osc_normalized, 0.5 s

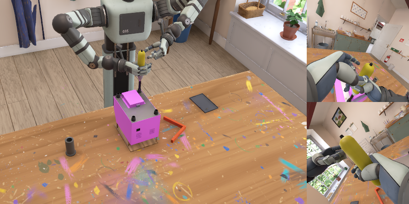R 502 -37 334, 2 100 3, 100 -2 0, 0, tips 12 48 96, 17 37 103, 4 32 100, -10 37 101. L 503 -55 399, -1 -94 -33, -100 1 0, 25, tips 13 -14 104, 13 -66 105, 5 -37 62, -8 -34 55. Base. Camera 1753 -579 1218, -71 32 -63, 37 93 7

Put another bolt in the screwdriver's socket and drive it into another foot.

[0.000, 0.000, 0.000, 0.000, 0.000, 0.000, 0.99, 0.000, 0.000, 0.000, 0.000, 0.000, 0.000, 0.000, 0.000, 0.000, 0.003, -0.007, -0.002, -0.004, -0.128, -0.052, 0.000, 0.000, 0.000, 0.21, 0.000, 0.078, 0.007, -0.005, -0.067, 0.007, -0.003, 0.000, 0.011, 0.000, 0.000, 0.018, 0.000, 0.000, 0.000]
